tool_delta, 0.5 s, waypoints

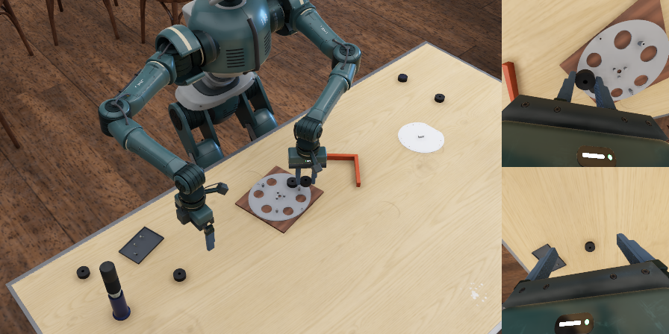R -176 1291 1043, 0 100 0, 63 0 -77, 110. L 136 1361 1299, 0 100 1, -100 0 -2, 35. Base. Camera 1432, -2 71 71, 100 2 0

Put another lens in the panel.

R500500500 L522514522500501501466 B500500500
